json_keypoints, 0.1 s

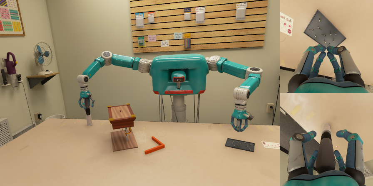R 298 -703 161, -1 0 -100, 8 -100 0, 70, tips 0 -42 123, 42 0 123, 0 41 123, -41 0 123. L 527 336 96, 0 0 -100, 90 -43 0, 8, tips 0 11 123, 11 0 123, 0 -11 123, -11 0 123. Base. Camera 1654 -11 643, -95 -19 -27, -17 98 -7
{"right": {"points": [298.4, -703.2, 281.4, 294.4, -658.0, 161.6, 301.2, -747.7, 161.3], "thumb": [0.0, -42.0, 123.3], "index": [41.8, 0.0, 122.9], "middle": [0.0, 41.4, 123.3], "ring": [-41.4, 0.0, 123.3]}, "left": {"points": [526.7, 336.2, 215.6, 539.9, 329.9, 95.6, 514.3, 342.2, 95.6], "thumb": [0.0, 11.0, 122.9], "index": [11.4, 0.0, 123.2], "middle": [0.0, -10.8, 122.7], "ring": [-11.1, 0.0, 122.6]}, "base": [0.0, 0.0, 0.000]}

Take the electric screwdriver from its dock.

{"right": {"points": [298.3, -703.8, 280.2, 294.9, -667.0, 160.3, 300.4, -739.9, 160.0], "thumb": [0.0, -31.5, 123.3], "index": [31.8, 0.0, 122.9], "middle": [0.0, 30.9, 123.4], "ring": [-31.4, 0.0, 123.3]}, "left": {"points": [526.7, 336.2, 215.6, 539.8, 329.8, 95.7, 514.2, 342.1, 95.6], "thumb": [0.0, 11.1, 122.9], "index": [11.0, 0.0, 122.5], "middle": [0.0, -11.2, 122.8], "ring": [-11.5, 0.0, 122.8]}}
